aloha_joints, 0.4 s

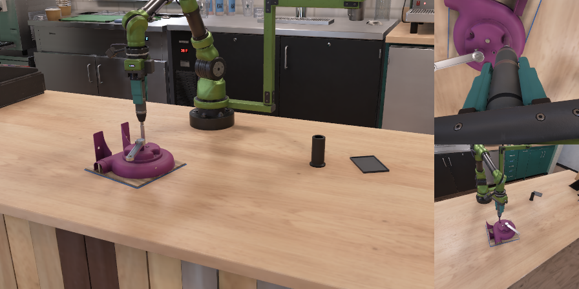R joints 21 18 22 93 -32 84 -126, 418 -27 207, 0 -1 -100, -97 -24 0, 33. Camera 1647 825 614, -84 -41 -36, -43 90 -2
[0.371, 0.319, 0.387, 1.615, -0.556, 1.463, -2.199, 0.35]

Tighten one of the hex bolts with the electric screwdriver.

[0.370, 0.326, 0.387, 1.631, -0.548, 1.434, -2.185, 0.00]
